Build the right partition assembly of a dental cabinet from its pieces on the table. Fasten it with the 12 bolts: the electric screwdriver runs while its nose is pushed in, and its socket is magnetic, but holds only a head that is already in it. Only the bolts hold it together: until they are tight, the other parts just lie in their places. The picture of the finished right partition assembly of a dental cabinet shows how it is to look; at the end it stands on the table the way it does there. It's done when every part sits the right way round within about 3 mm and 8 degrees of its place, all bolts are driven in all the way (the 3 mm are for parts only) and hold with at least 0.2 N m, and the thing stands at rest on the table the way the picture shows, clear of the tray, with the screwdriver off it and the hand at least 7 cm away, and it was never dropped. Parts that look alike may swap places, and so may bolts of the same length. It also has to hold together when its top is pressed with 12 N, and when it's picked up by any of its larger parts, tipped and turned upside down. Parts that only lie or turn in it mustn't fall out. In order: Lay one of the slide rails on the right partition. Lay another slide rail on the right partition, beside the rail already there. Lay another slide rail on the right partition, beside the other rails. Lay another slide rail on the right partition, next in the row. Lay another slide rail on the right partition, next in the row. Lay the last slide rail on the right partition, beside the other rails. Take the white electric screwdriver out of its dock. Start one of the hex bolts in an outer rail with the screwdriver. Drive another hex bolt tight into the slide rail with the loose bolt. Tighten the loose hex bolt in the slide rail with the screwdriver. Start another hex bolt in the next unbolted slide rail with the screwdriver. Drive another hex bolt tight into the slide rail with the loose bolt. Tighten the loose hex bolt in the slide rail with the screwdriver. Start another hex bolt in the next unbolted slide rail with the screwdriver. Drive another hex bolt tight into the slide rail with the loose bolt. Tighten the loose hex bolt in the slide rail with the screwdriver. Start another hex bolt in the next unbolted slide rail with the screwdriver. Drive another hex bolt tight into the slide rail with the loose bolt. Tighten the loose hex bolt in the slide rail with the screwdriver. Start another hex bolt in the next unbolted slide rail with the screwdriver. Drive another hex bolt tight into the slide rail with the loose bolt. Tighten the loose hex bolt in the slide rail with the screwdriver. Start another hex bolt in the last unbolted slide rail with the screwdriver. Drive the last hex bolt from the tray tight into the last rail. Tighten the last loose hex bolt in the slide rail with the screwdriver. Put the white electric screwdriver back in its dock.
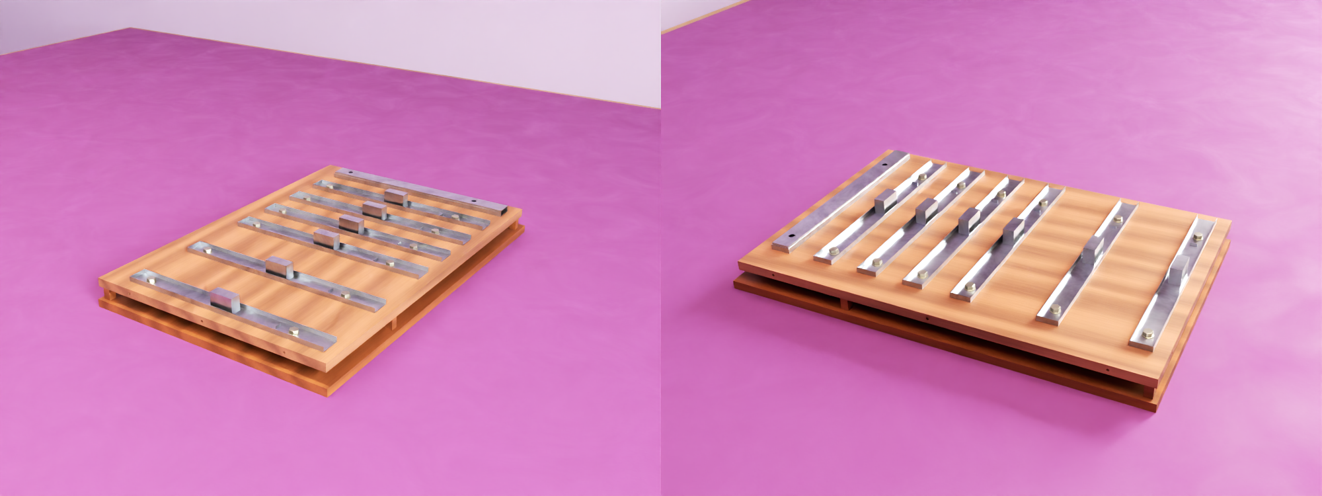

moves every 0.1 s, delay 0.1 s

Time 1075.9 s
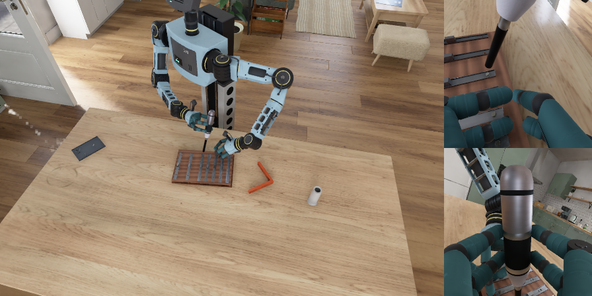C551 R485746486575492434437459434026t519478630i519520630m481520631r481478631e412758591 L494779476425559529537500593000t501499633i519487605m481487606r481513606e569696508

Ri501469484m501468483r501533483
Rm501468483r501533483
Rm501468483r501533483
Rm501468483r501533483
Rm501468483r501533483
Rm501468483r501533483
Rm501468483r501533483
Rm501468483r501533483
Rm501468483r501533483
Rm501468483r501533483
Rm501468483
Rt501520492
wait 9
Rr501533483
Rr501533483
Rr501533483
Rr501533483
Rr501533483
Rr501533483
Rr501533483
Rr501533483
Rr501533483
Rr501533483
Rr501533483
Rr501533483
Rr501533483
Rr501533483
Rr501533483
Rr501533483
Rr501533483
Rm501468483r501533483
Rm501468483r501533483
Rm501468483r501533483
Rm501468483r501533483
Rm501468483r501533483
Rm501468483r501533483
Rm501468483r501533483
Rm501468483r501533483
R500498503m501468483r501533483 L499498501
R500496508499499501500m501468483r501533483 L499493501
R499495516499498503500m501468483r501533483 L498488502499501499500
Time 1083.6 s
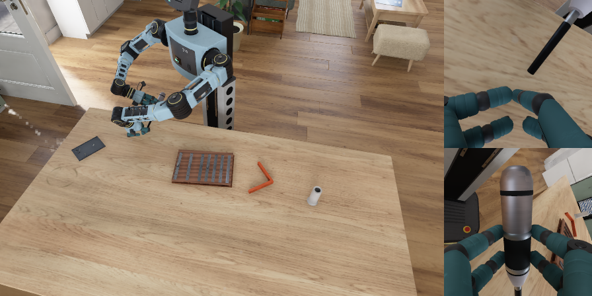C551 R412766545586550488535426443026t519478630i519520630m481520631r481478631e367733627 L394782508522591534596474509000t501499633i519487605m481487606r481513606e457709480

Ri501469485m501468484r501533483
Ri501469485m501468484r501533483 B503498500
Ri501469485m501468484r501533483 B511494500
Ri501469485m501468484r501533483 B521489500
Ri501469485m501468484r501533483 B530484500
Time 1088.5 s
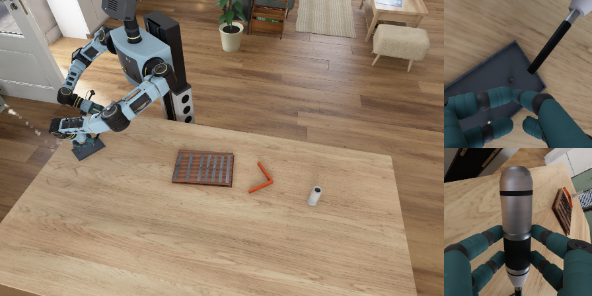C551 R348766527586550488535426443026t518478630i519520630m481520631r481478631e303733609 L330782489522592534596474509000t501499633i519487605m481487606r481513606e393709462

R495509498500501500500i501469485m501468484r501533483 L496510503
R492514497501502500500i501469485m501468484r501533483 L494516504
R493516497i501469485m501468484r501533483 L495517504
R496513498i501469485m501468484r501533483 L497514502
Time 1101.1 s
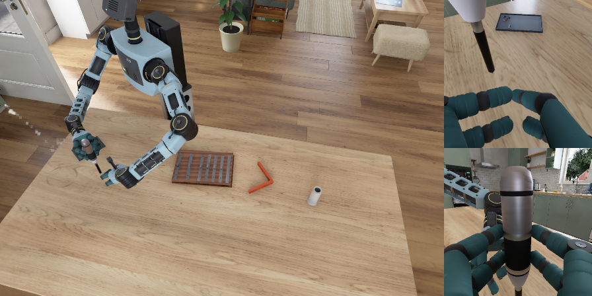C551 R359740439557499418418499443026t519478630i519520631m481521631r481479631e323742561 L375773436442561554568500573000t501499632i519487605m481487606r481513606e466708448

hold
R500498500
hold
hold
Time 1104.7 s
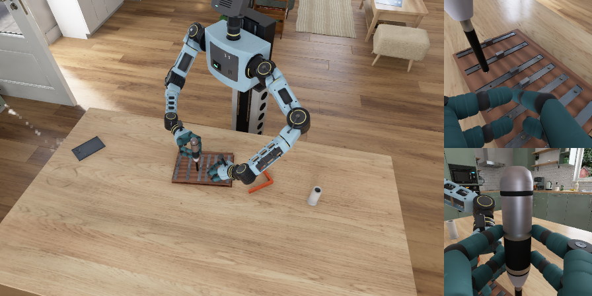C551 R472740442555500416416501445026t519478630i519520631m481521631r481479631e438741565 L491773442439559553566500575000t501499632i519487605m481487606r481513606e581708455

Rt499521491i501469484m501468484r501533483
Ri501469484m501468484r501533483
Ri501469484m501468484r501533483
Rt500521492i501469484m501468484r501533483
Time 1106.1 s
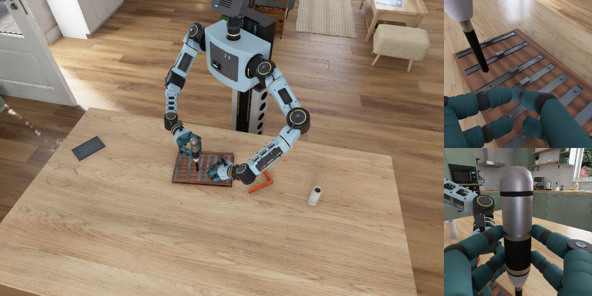C551 R472740442555500416416501445026t518479630i519520631m481521631r481479631e438741565 L491773442439559553566500575000t501499632i519487605m481487606r481513606e581708455

Ri501469484m501468484r501533483
Ri501469484m501468484r501533483
Ri501469484m501468484r501533483
Ri501469484m501468484r501533483
Ri501469484m501468484r501533483
Ri501469484m501468484r501533483
Ri501469484m501468484r501533483
Ri501469484m501468484r501533483
Ri501469484m501468484r501533483
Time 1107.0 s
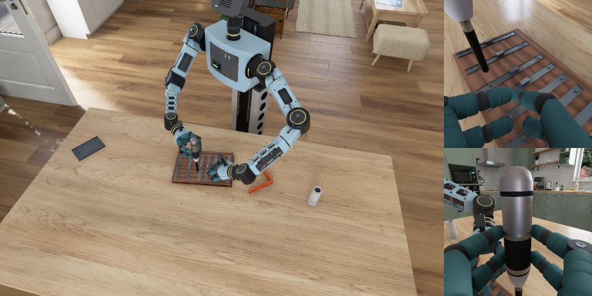C551 R472740442555500416416501445026t518479630i519520631m481521631r481479631e438741565 L491773442439559553566500575000t501499632i519487605m481487606r481513606e581708455

Ri501469484m501468484r501533483
Ri501469484m501468484r501533483
Ri501469484m501468484r501533483
Ri501469484m501468484r501533483
Ri501469484m501468484r501533483
Ri501469484m501468484r501533483
Ri501469484m501468484r501533483
Ri501469484m501468484r501533483
Ri501469484m501468484r501533483
Ri501469484m501468484r501533483
Ri501469484m501468484r501533483
Ri501469484m501468484r501533483
Ri501469484m501468484r501533483
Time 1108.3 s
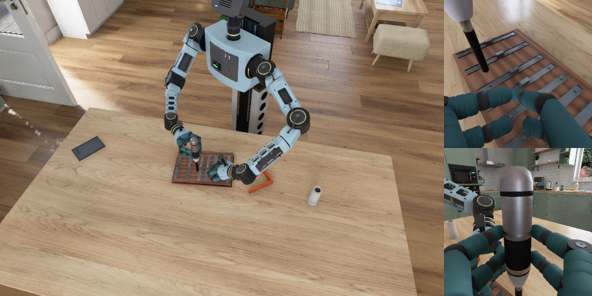C551 R472740442555500416416501445026t518479630i519520631m481521631r481479631e438741565 L491773442439559553566500575000t501499632i519487605m481487606r481513606e581708455

Ri501469484m501468484r501533483
Ri501469484m501468484r501533483
Ri501469484m501468484r501533483
Ri501469484m501468484r501533483
Ri501469484m501468484r501533483
Ri501469484m501468484r501533483
Ri501469484m501468484r501533483
Ri501469484m501468484r501533483
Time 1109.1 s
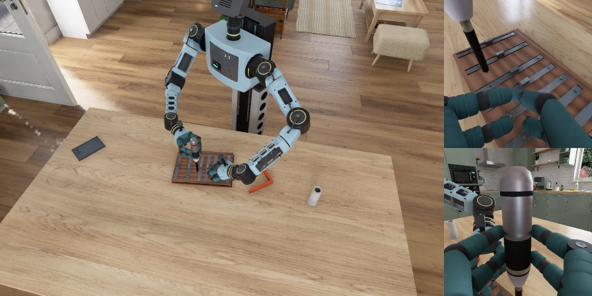C551 R472740442555500416416501445026t518479630i519520631m481521631r481479631e438741565 L491773442439559553566500575000t501499632i519487605m481487606r481513606e581708455

Ri501469484m501468484r501533483
Ri501469484m501468484r501533483
Ri501469484m501468484r501533483
Ri501469484m501468484r501533483
Ri501469484m501468484r501533483
Ri501469484m501468484r501533483
Ri501469484m501468484r501533483
Ri501469484m501468484r501533483
Ri501469484m501468484r501533483
Ri501469484m501468484r501533483
Ri501469484m501468484r501533483
Ri501469484m501468484r501533483
Ri501469484m501468484r501533483
R502501500i501469484m501468484r501533483 L501500501
R506506498i501469484m501468484r501533483 L501503501
R507510497i501469484m501468484r501533483 L502506500
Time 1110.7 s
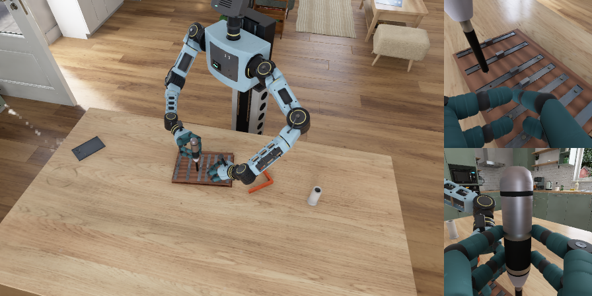C551 R472740442555500416416501445026t518479630i519520631m481521631r481479631e439741565 L491773441439559553566500575000t501499632i519487605m481487606r481513606e581708455

R505512498i501469484m501468484r501533483 L502508500
R502510500i501469484m501468484r501533483 L503509499
R501507501i501469484m501468484r501533483 L503509500
R500504502i501469484m501468484r501533483 L503509500
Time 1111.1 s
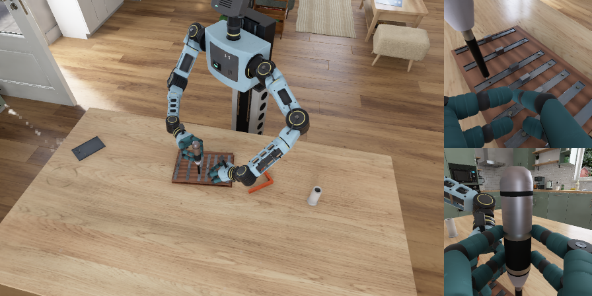C551 R474744441555500416416501445026t518479630i519520631m481521631r481479631e442742563 L491776441439559553566500575000t501499632i519487605m481487606r481513606e580709455

R500503502i501469484m501468484 L502507500
Ri501469484m501468484 L501505500
Ri501469484m501468484
Ri501469484m501468484
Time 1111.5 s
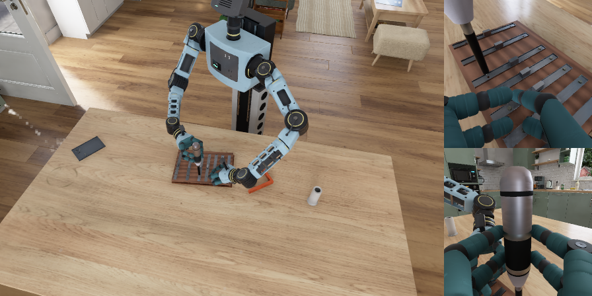C551 R474746441555500416416501445026t518479630i519520631m481521631r481479631e443743563 L492779440439559553566500575000t501499632i519487605m481487606r481513606e579710455

Ri501469484m501468484
Rt500520492i501469484m501468484
Ri501469484m501468484
Ri501469484m501468484 L501499501
Ri501469484m501468484
Ri501469484m501468484
Ri501469484m501468484
Ri501469484m501468484
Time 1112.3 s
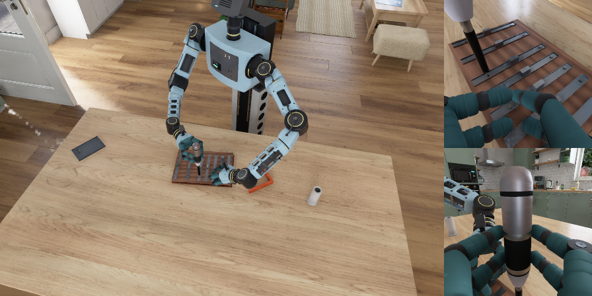C551 R474746441555500416416501445026t518479630i519520631m481521631r481479631e443743563 L492779440439559553566500575000t501499632i519487605m481487606r481513606e579710455

Ri501469484m501468484
Ri501469484m501468484
Ri501469484m501468484
Rm501468484
R500500502m501468484
R500501502m501468484
R500501502
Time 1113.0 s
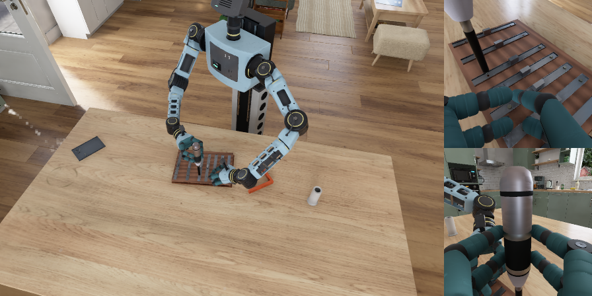C551 R474746441555500416416501445026t518479630i519520631m481521631r481479631e443743563 L492779440439559553566500575000t501499632i519487605m481487606r481513606e579710455

R500501502
R500501502
R500501502
R501501502
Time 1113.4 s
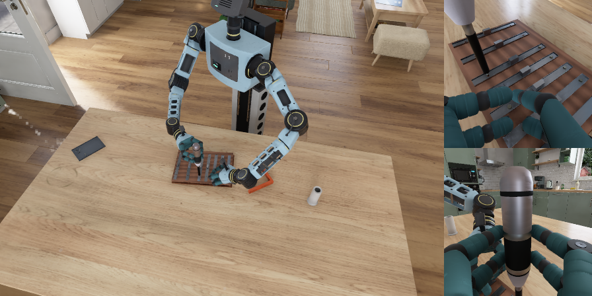C551 R474747441555500416416501445026t518479630i519520631m481521631r481479631e444743564 L492779440439559553566500575000t501499632i519487605m481487606r481513606e579710455

hold
R500500502
R500500502
R500501502
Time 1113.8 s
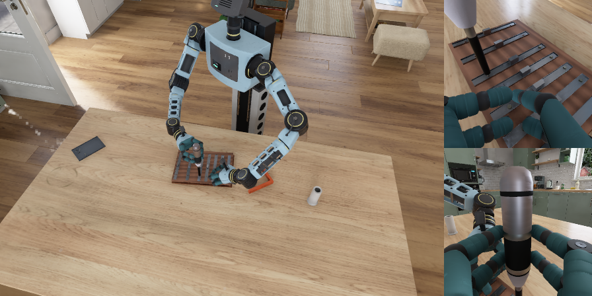C551 R474748441555500416416501445026t518479630i519520631m481521631r481479631e444744564 L492779440439559553566500575000t501499632i519487605m481487606r481513606e579710455

hold
hold
hold
hold
hold
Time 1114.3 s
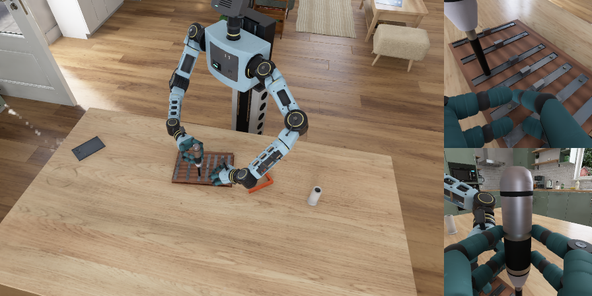C551 R474749441555500416416501445026t518479630i519520631m481521631r481479631e444744564 L492779440439559553566500575000t501499632i519487605m481487606r481513606e579710455

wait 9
R500499501
hold
R500500502
R500500502
R500500502
hold
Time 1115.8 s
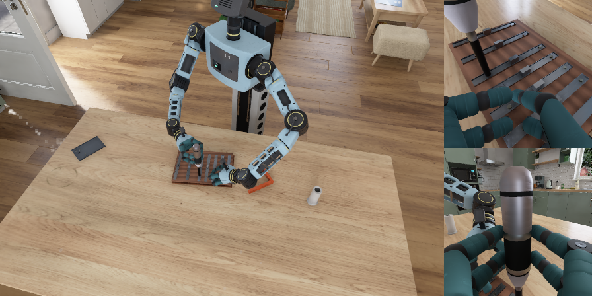C551 R474749441555500416416501445026t518479630i519520631m481521631r481479631e444744564 L492779440439559553566500575000t501499632i519487605m481487606r481513606e579710455

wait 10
R500499502
R500500502
R500501502
R500502502
R500503501
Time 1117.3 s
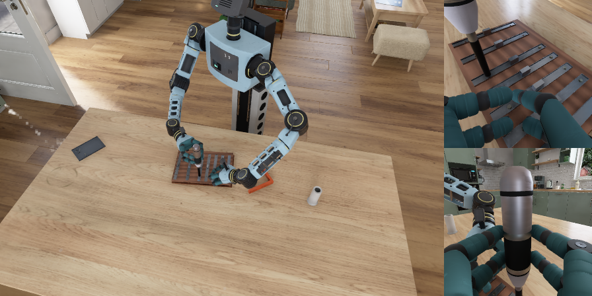C551 R474749441555499416416501445026t518478630i519520631m481521631r481479631e445744563 L492779440439559553566500575000t501499632i519487605m481487606r481513606e579710455

R500503501
R500503501
hold
hold
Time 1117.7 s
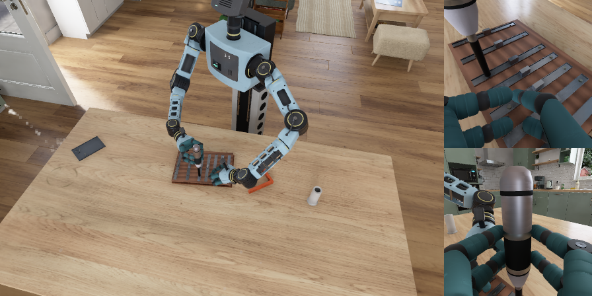C551 R474750441555499416416501445026t518479630i519520631m481521631r481479631e445744563 L492779440439559553566500575000t501499632i519487605m481487606r481513606e579710455

hold
hold
hold
hold
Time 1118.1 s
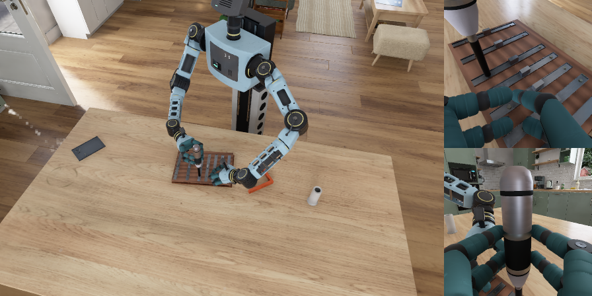C551 R474750441555499416416501445026t518479630i519520631m481521631r481479631e445744563 L492779440439559553566500575000t501499632i519487605m481487606r481513606e579710455

hold
hold
Ri500468484
hold
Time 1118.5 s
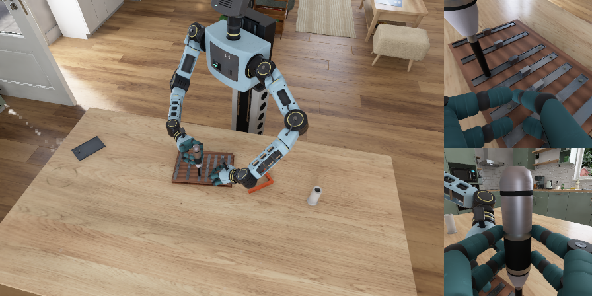C551 R474750441555499416416501445026t518479630i519520631m481521631r481479631e445744563 L492779440439559553566500575000t501499632i519487605m481487606r481513606e579710455

hold
hold
hold
hold
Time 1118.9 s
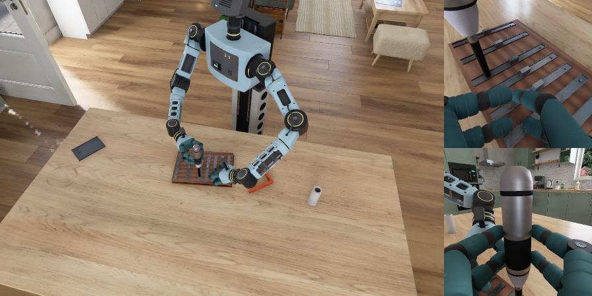C551 R474750441555499416416501445026t518478630i519520631m481521631r481479631e445744563 L492779440439559553566500575000t501499632i519487605m481487606r481513606e579710455

hold
R500500501
R500498501
R500497501
hold
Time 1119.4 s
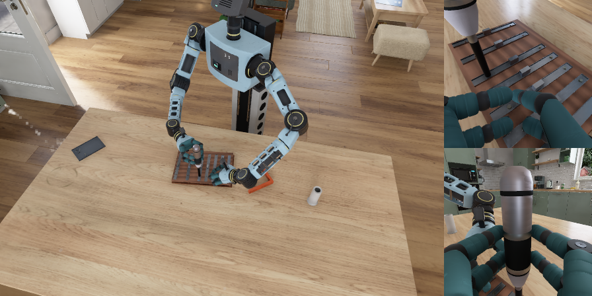C551 R474750441555499416416501445026t518478630i519520631m481521631r481479631e445744563 L492779440439559553566500575000t501499632i519487605m481487606r481513606e579710455

hold
hold
hold
hold
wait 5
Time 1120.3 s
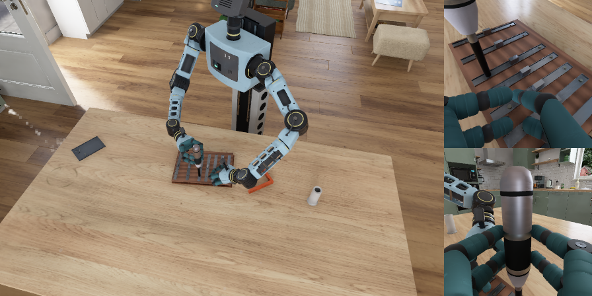C551 R474749441555500416416501445026t518479630i519520631m481521631r481479631e445744563 L492779440439559553566500575000t501499632i519487605m481487606r481513606e579710455

hold
R500499502
R500500502
R500502502
R500503502
hold
R500503501
hold
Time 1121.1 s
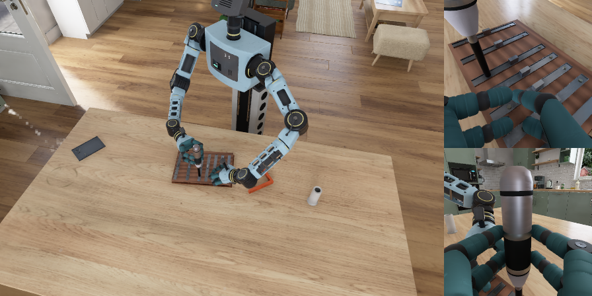C551 R474750441555499416416501445026t518478630i519520631m481521631r481479631e445744563 L492779440439559553566500575000t501499632i519487605m481487606r481513606e579710455

hold
R500502501
R500503501
hold
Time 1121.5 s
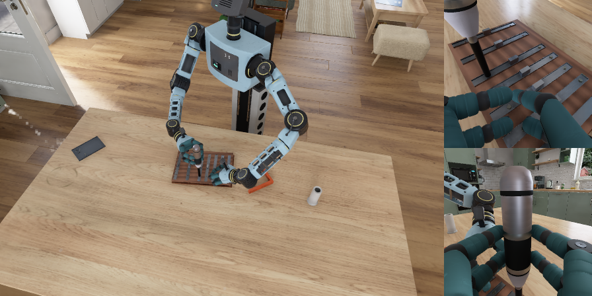C551 R474750441555499416416501445026t518479630i519520631m481521631r481479631e446744563 L492779440439559553566500575000t501499632i519487605m481487606r481513606e579710455

hold
hold
R500502502
R500503502
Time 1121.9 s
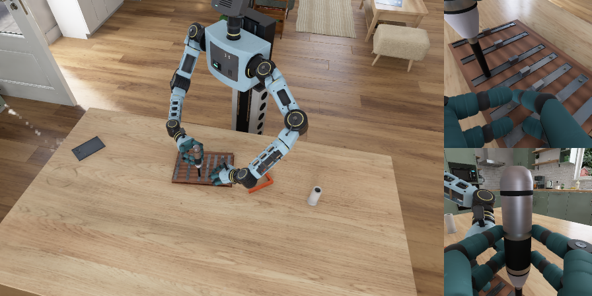C551 R474750441555499416416501445026t518479630i519520631m481521631r481479631e446744563 L492779440439559553566500575000t501499632i519487605m481487606r481513606e579710455

hold
hold
hold
hold
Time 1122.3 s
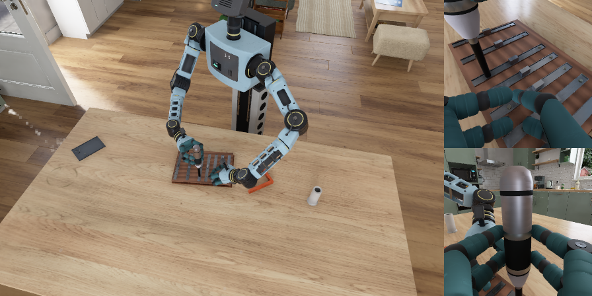C551 R474751441555499416416501445026t518478630i519520631m481521631r481479631e446744563 L492779440439559553566500575000t501499632i519487605m481487606r481513606e579710455

R500503501
Rt500520493
hold
hold
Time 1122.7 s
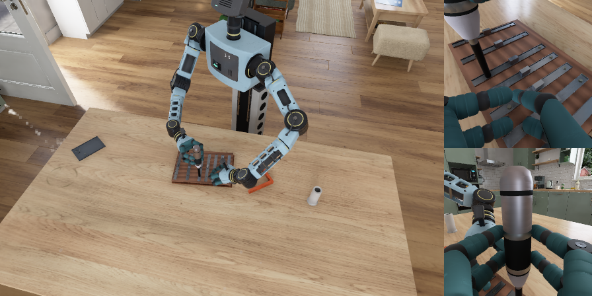C551 R474751441555499416416501445026t519478630i519520631m481521631r481479631e446744563 L492779440439559553566500575000t501499632i519487605m481487606r481513606e579710455

R499503501i501467483m501467483r501532484
Ri501466481m501465482r501530485
hold
Ri501467482r501531485
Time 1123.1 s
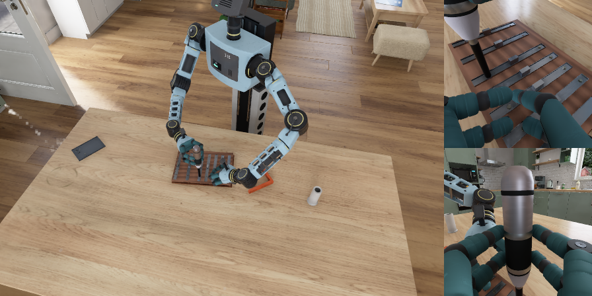C551 R474751441555499417417501445026t519479630i519521631m481521631r481479630e446744563 L492779440439559553566500575000t501499632i519487605m481487606r481513606e579710455

Rm501467483
hold
Rr501532484
hold
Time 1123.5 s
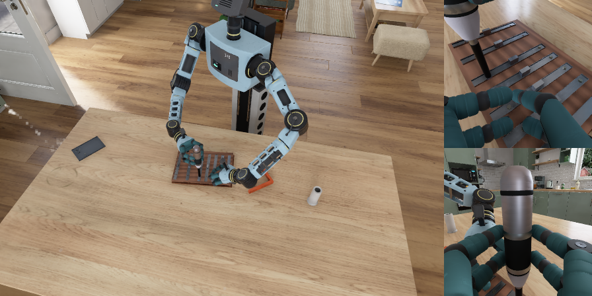C551 R474751441555499416416501445026t519479630i519521631m481521631r481479630e446744563 L492779440439559553566500575000t501499632i519487605m481487606r481513606e579710455

hold
Rm501467483r501532484
Rm501467483
Rm501467483
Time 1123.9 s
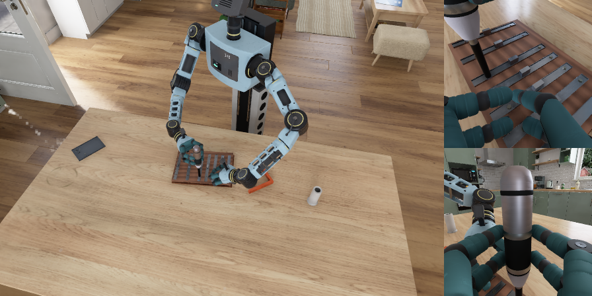C551 R474751441555499416416501445026t519479630i519521631m481521631r481479630e446744563 L492779440439559553566500575000t501499632i519487605m481487606r481513606e579710455

Re541514497
hold
R499507502
R499505502i501468483
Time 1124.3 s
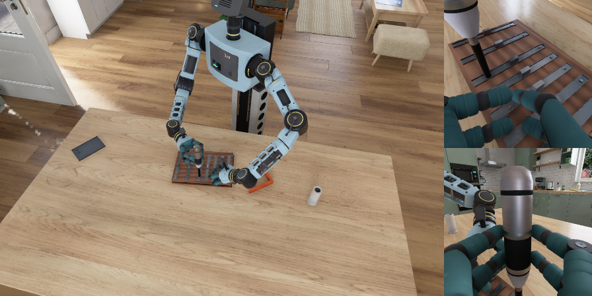C551 R474751441555499417417500445026t519479630i519521631m481521631r481479630e454747562 L492779440439559553566500575000t501499632i519487605m481487606r481513606e579710455

R499502502i501467483r501532485
R499499501m501466483r501531485
R502498504498501502500m501466483r501531485
R506498507496500505500i501467483m501467483r501532485
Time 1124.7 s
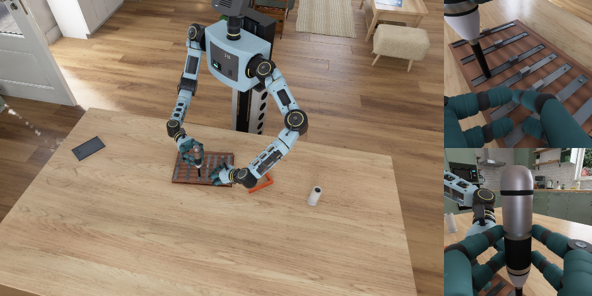C551 R474751441555499417417501445026t519479630i519521631m481521631r481479630e456748562 L492779440439559553566500575000t501499632i519487605m481487606r481513606e579710455

R511499511493500509500m501467483r501532485
R514501513491500512500m501467483r501532485
R515502514490500513500i501467483m501467483r501532485e503509513
R516503515489500513500m501467483r501532485e499508514
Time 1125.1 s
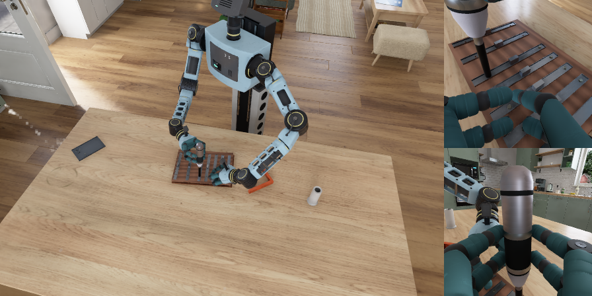C551 R477750444555498416417490445026t519479630i519521631m481521631r481479630e457750565 L492779440439559553566500575000t501499632i519487605m481487606r481513606e579710455

R517505515489500514500m501467483r501532485
R517505515489500514500m501467483r501532485
R516505514490500513500m501467483r501532485
R513504512491500511500m501467483r501532485
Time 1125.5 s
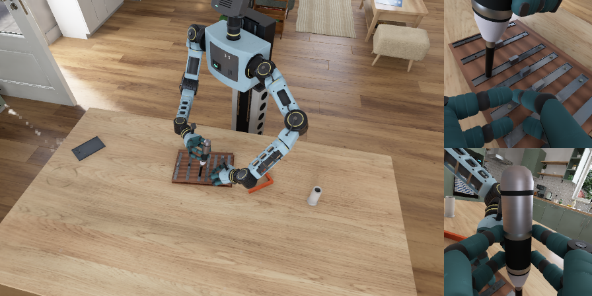C551 R482751448555497417420471448026t519479630i519521631m481521631r481479630e458753570 L492779440439559553566500575000t501499632i519487605m481487606r481513606e579710455

R510499509i501467483m501467483r501532485
R507492507i501467483m501467483r501532485
R505485506m501467483r501532484
R505481505m501467483r501532484
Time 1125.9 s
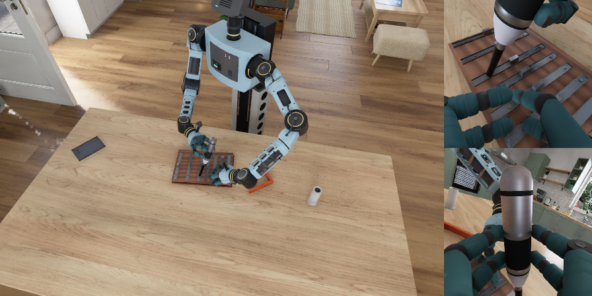C551 R486752451555496417423460451026t518479630i519521631m481521631r481479631e460755573 L492779440439559553566500575000t501499632i519487605m481487606r481513606e579710455

R503484504m501467483r501532484
Rm501467483r501532484
Rm501467483r501532484
Rm501467483r501532484
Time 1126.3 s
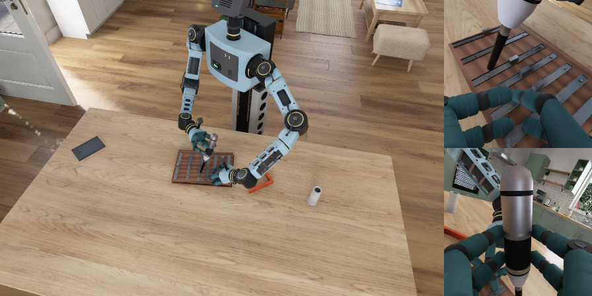C551 R487747452555496417423459451026t518479630i519521631m481521631r481479631e458755574 L492779440439559553566500575000t501499632i519487605m481487606r481513606e579710455

Rm501467483r501532484
Rm501467483r501532484
Rm501467483r501532484
Rm501467483r501532484
Rm501467483r501532484
Rm501467483r501532484
Rm501467483r501532484
R500499502499500501500m501467483r501532484
Rm501467483r501532484
Rm501467483r501532484
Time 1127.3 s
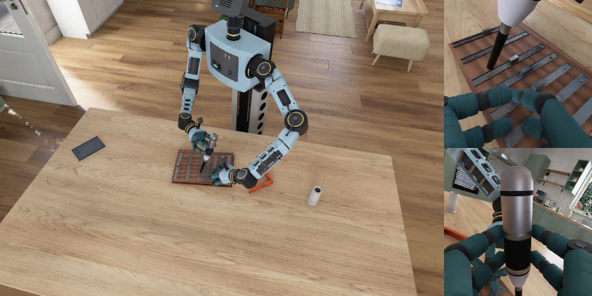C551 R487747452555496417423459451026t518479630i519521631m481521631r481479631e458755574 L492779440439559553566500575000t501499632i519487605m481487606r481513606e579710455

R500498501500500500500m501467483r501532484
Rm501467483r501532484
Rm501467483r501532484
R501499502m501467483r501532484
Rm501467483r501532484
Rm501467483r501532484
Rm501467483r501532484
